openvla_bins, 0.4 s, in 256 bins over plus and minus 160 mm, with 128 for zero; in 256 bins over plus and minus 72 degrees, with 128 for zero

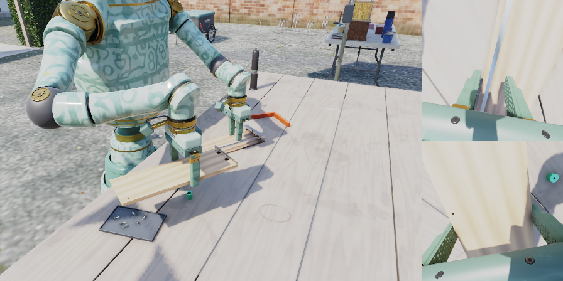R -69 77 788, 0 88 48, -52 -41 75, 103. L 88 -21 1111, 0 88 48, -51 -41 76, 34. Base. Camera 577, 0 -88 -48

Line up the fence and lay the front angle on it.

141 111 168 128 128 128 215 142 97 132 129 138 127 127 128 128 128
